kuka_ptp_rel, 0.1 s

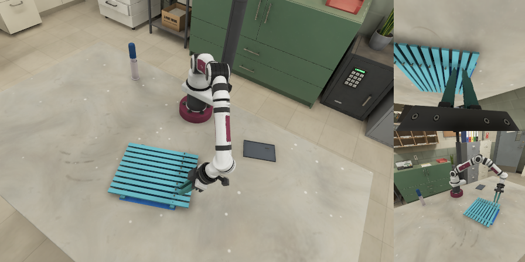R joints -40 56 73 -53 74 103, 433 216 65, 21 -45 -87, 91 43 0, 13. Camera 809 435 902, -59 -30 -75, -54 84 9

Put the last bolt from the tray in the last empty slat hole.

PTP_REL {A1 -1.72, A2 -3.58, A3 6.53, A4 1.94, A5 -6.48, A6 -0.36}
